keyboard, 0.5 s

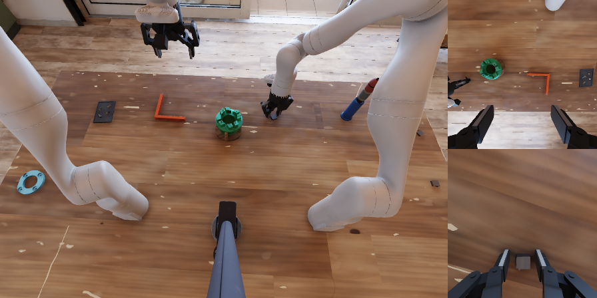R 214 781 573, 0 100 0, 96 0 27, 41. L -140 442 532, 0 100 0, -100 0 5, 85. Camera 806, 0 89 45, 100 0 0

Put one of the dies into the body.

R> r1 x26 L> d2 f1 q2 x40
